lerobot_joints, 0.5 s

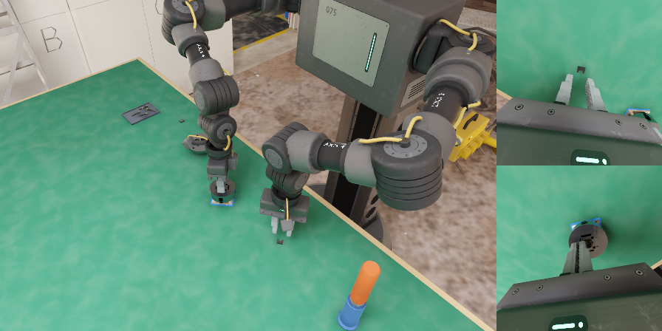R joints 94 5 -113 90 -64 2 39, 517 -35 60, 4 6 -100, -69 -72 -7, 3. L joints 90 22 -110 107 -71 -6 30, 471 163 41, 0 0 -100, 59 -81 -1, 26. Torso joints 691. Base. Camera 885 548 827, -44 -56 -71, -78 62 0
{"right_j1.pos": 94.0, "right_j2.pos": 4.7, "right_j3.pos": -112.7, "right_j4.pos": 90.3, "right_j5.pos": -64.3, "right_j6.pos": 1.5, "right_j7.pos": 39.5, "right_grip.pos": 3, "left_j1.pos": 89.7, "left_j2.pos": 22.5, "left_j3.pos": -109.5, "left_j4.pos": 106.8, "left_j5.pos": -71.2, "left_j6.pos": -5.6, "left_j7.pos": 29.8, "left_grip.pos": 23, "t1.pos": 690.9, "forward.pos": 0.0, "left.pos": 0.0, "turn_left.pos": 0.0}

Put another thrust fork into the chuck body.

{"right_j1.pos": 93.9, "right_j2.pos": 1.5, "right_j3.pos": -113.7, "right_j4.pos": 85.2, "right_j5.pos": -66.7, "right_j6.pos": 5.7, "right_j7.pos": 37.8, "right_grip.pos": 0, "left_j1.pos": 89.7, "left_j2.pos": 22.4, "left_j3.pos": -109.5, "left_j4.pos": 106.8, "left_j5.pos": -71.2, "left_j6.pos": -5.5, "left_j7.pos": 29.8, "left_grip.pos": 23, "t1.pos": 690.8, "forward.pos": 0.0, "left.pos": 0.0, "turn_left.pos": 0.0}
